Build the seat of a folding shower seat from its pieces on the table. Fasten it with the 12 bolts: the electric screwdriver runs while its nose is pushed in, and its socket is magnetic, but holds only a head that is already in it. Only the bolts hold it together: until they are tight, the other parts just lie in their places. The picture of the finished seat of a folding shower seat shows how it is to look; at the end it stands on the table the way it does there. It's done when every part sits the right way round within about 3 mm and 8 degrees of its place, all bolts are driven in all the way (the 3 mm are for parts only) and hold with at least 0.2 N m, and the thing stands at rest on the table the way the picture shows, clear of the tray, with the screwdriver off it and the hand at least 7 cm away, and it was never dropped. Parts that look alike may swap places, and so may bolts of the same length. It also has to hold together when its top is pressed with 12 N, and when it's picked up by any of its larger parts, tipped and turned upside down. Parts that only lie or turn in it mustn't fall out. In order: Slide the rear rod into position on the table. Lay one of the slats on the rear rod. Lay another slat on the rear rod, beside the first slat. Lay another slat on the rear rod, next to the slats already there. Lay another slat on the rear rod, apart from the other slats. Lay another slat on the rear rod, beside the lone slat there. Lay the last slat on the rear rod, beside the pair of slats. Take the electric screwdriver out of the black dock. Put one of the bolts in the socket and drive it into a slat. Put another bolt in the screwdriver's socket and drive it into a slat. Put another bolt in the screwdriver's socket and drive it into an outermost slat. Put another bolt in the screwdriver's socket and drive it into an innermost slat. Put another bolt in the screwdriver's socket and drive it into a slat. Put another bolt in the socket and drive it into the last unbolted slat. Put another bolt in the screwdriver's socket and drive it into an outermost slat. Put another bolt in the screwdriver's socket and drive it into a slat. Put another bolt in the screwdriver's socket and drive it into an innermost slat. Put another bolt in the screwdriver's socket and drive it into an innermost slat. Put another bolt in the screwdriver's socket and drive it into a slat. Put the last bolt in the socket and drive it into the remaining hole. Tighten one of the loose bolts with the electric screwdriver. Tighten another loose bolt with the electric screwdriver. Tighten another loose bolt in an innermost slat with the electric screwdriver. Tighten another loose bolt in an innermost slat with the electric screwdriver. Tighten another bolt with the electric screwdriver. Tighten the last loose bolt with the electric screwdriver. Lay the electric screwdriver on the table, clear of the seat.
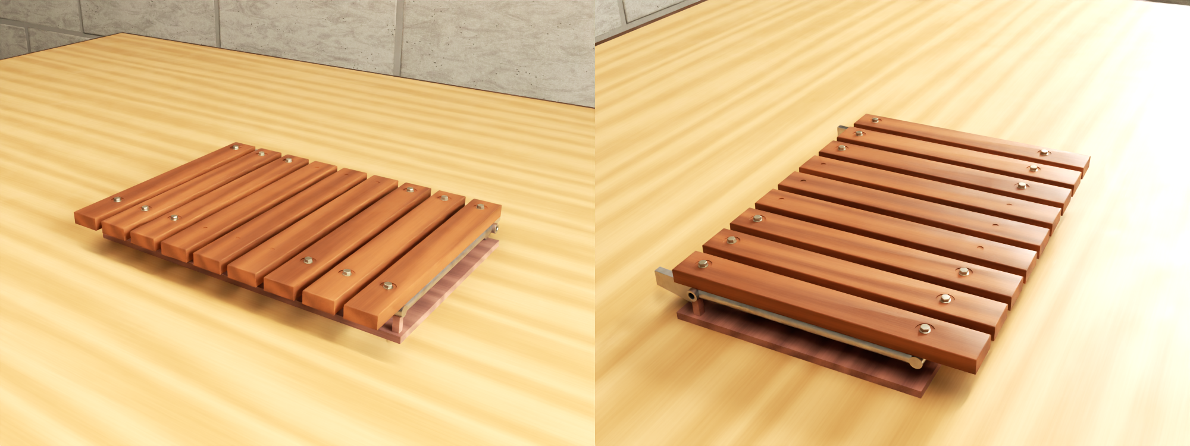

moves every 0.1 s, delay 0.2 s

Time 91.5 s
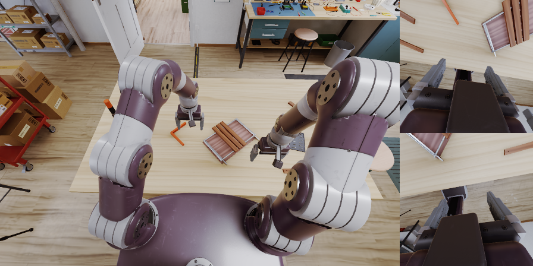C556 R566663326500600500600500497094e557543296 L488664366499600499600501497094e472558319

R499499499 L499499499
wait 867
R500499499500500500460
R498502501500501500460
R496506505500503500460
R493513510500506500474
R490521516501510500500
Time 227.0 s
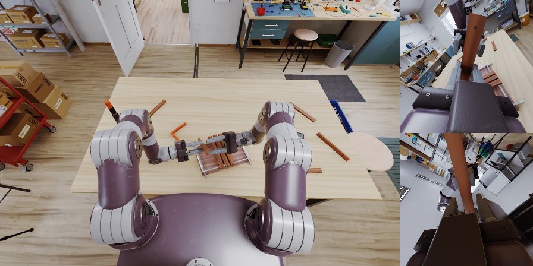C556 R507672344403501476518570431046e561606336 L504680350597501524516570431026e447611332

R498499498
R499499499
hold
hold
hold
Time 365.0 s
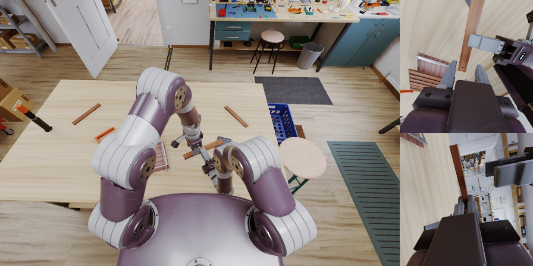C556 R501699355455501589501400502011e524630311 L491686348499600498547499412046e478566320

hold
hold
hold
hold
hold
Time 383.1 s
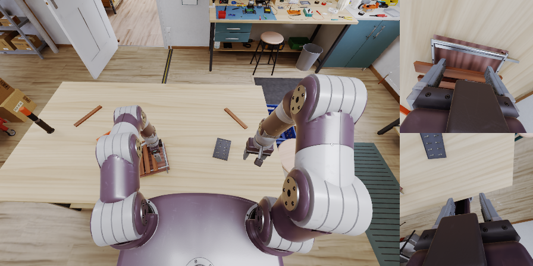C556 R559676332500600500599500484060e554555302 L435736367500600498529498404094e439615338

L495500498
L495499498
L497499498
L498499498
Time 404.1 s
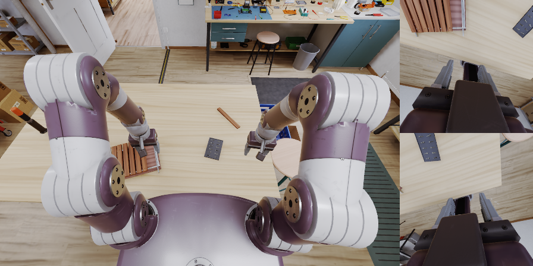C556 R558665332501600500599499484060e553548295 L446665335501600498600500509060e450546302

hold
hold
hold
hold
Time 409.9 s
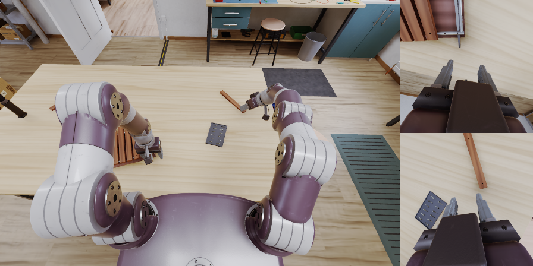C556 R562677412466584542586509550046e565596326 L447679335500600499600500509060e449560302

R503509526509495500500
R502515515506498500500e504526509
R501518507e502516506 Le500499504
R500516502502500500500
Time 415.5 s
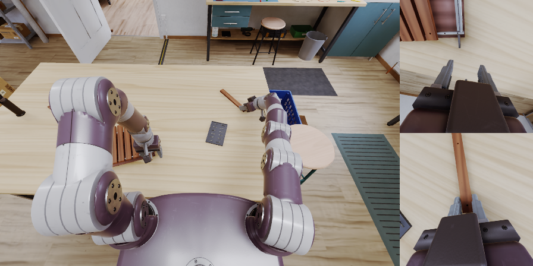C556 R565696428461576552581501559028e569631335 L447675335500600498600500509060e449557302

hold
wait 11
R499499497
R499499495499500499500e499487503
R498499491497500497500
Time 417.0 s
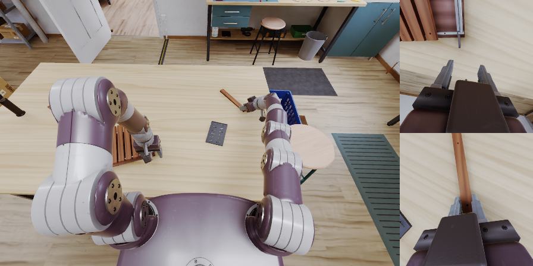C556 R565697428461576552581501559026e569631335 L446675335500600498600500509060e449557302

R498499487495500496500
R498499484494500496500
R498499481493499495500
R498499479493499495500
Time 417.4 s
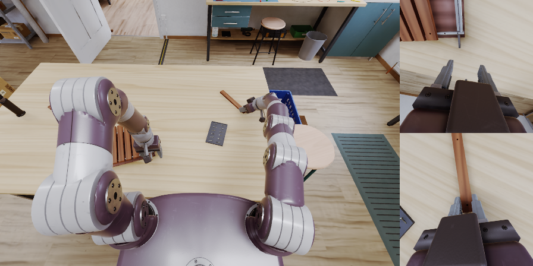C556 R564697423466581547581501558027e568620336 L447676335500600498600500509060e449557302

R497499478492500495500
R497499478492500494500
R498499478492500494500
R498499478491500494500
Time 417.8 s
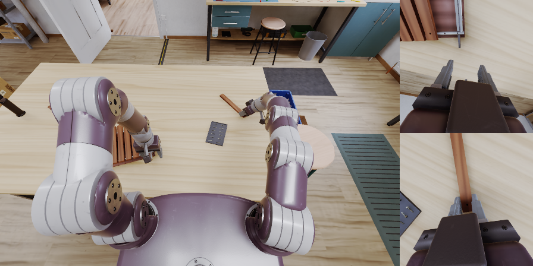C556 R563698414473589537581500559027e565609336 L447676335500600498600500509060e449557302

R498500479491500494500
R498500479492500494500
R498500478492499494500
R498500478491499494500
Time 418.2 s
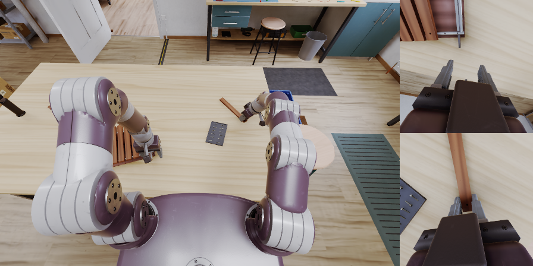C556 R563698405481595526581500558027e562602335 L447676335500600498600500509060e449557302

R497500478491500494500
R497501479492500494500
R497501479492500494500
R497501479492500495500
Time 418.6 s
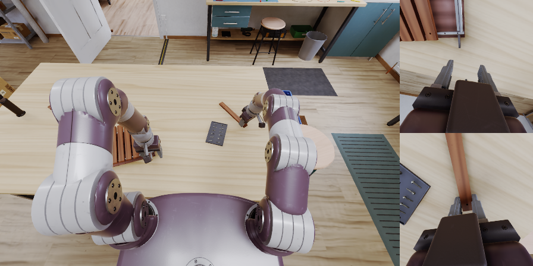C556 R562699396490598514581500558027e559597335 L447676335500600498600500509060e449557302

R498502480493500495500
R499502484494500496500
R499501487495500497500
R499500491496500498500
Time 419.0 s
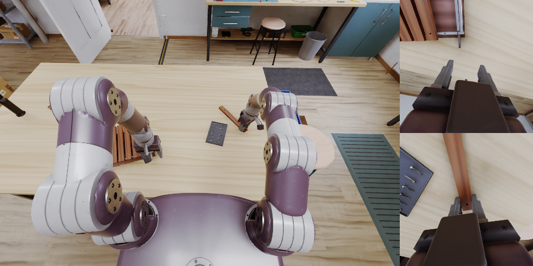C556 R561699388496600505581500558027e557594335 L447676335500600498600500509060e449557302

R500500495497500498500
hold
hold
R500499499
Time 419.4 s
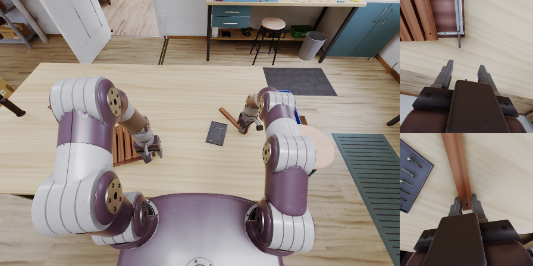C556 R561699385500600500581500558027e555594335 L447676335500600498600500509060e449557302

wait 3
R500499499500500500490
R500499499500500500490
R500499499500500500490
hold
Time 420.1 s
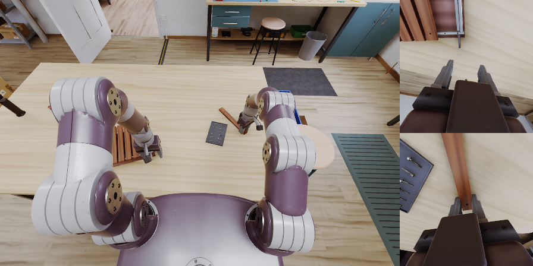C556 R561699385500600500581500558026e555594335 L447676335500600498600500509060e449557302

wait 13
R500497499
R500492499
R499485499
R498476498
R498469494
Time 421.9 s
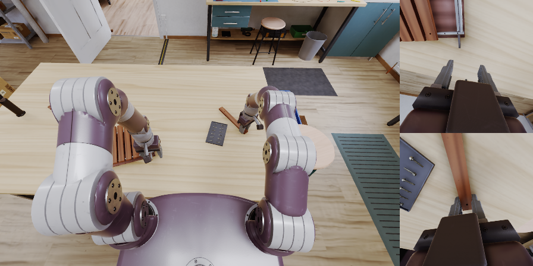C556 R561696385500600500581500558026e555592334 L447676335500600498600500509060e449557302

R499467486
R499469478
R499474469
R499480462499501501500
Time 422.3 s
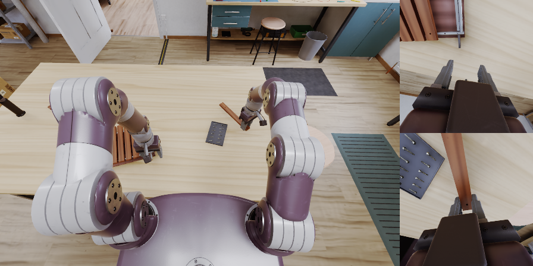C556 R560683380500600501581500558026e555578329 L447676335500600498600500509060e449557302

R499485458499502501500
R499487456
R499486454499501500500
R499486452
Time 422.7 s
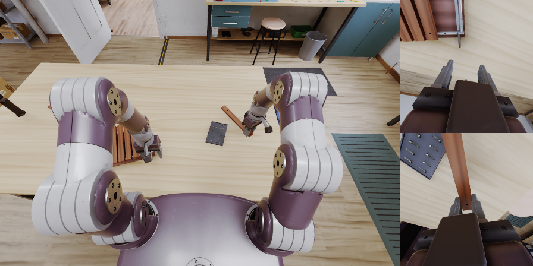C556 R560676362499600501582500557026e554564318 L447676335500600498600500509060e449557302

R498486452499501500500
R498487455
R498489460499501500500
R498491467e498485483
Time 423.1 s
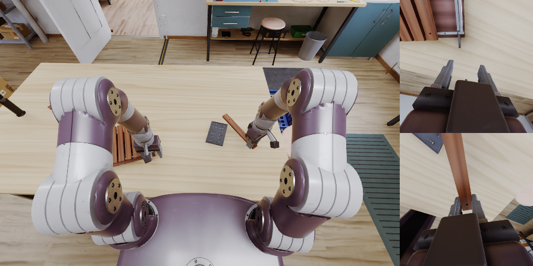C556 R559670343499600501583500555026e554554305 L447676335500600498600500509060e449557303

R498493478 Le500500499
R498496487499500500500
R499498493
hold
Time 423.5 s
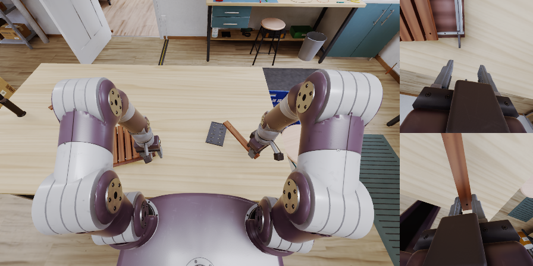C556 R558667332500600500584500555026e553549298 L447676335500600498600500509060e449558302

hold
hold
hold
hold
hold
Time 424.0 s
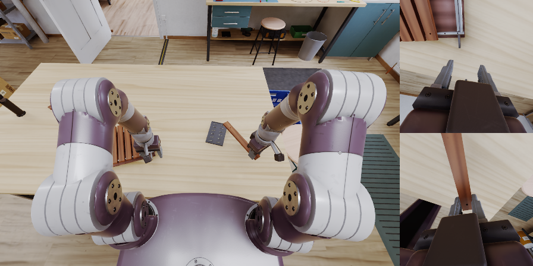C556 R558667332500600500584501555026e553549298 L447676335500600498600500509060e449557302

R500496499e501496503 L500496499
R500491499 L500491499
R500486499e500486501 L500486499e500488499
R500481499e500481502 L500481499e500482500
R500476500e500476503 L500477499e500477502
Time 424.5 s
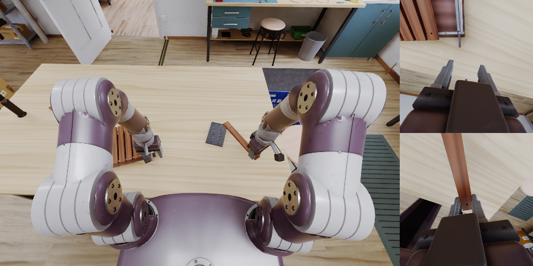C556 R558667332500600500584501555026e553549298 L447676335500600498600500509060e449557302

R500474499e500474502 L500474499e500474501
R500470499e500470500 L500469499e500470501
R500467499e500467500 L500467499e500467501
R500465499e500466501 L499465499e500466501
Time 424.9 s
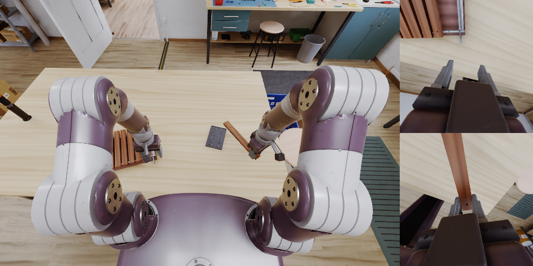C556 R558666332500600500584500555026e553549299 L447675335500600499600500509060e449558302

R500464499e500465501 L499465499e500465501
R500465499e500466501 L500465499e500466501
R500467499e500467501 L500466499e500467501
R500469499e500469501 L500468499e500469501
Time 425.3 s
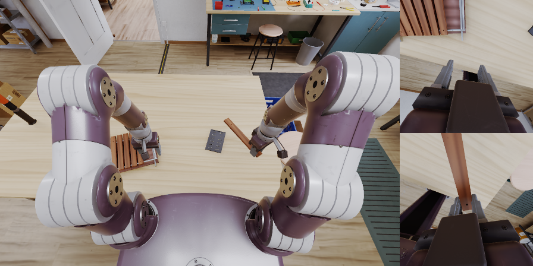C556 R558660332500600500584500555026e553544298 L446669335500600499600500509060e449552302

R500472499e500472502 L500471499e500472501
R500474498e500473504 L500475498e500475501
R500476499e501475505 L500479498e500479501
R500480500e501479505 L500484499e500484501
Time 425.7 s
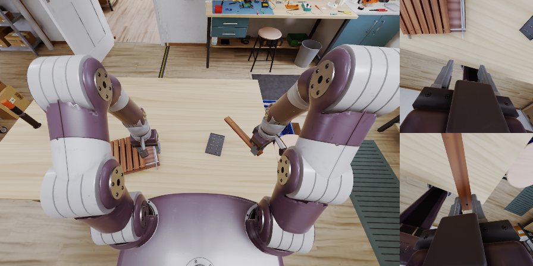C556 R558657332500600500584501555026e553540297 L446665335500600499600500509060e449547302

R500487500e500485505 L500489500
R500494500 L500494500
hold
hold
